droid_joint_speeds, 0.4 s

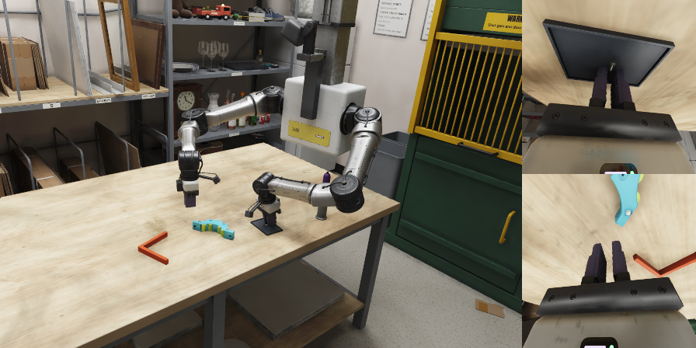R joints 74 31 -86 80 -101 83 -98, 595 -173 103, -2 1 -100, 54 84 0, 13. L joints 64 22 -97 106 74 -86 70, 362 38 19, -22 7 -97, -29 -96 0, 11. Torso joints 312. Base. Camera 1541 885 834, -73 -56 -39, -63 77 7

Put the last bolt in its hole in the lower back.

[0.00, 0.00, 0.00, 0.00, 0.00, 0.00, 0.00, 0.85, 0.00, 0.00, 0.00, 0.00, 0.00, 0.00, 0.00, 1.00, 0.000, 0.000, 0.000, 0.000]
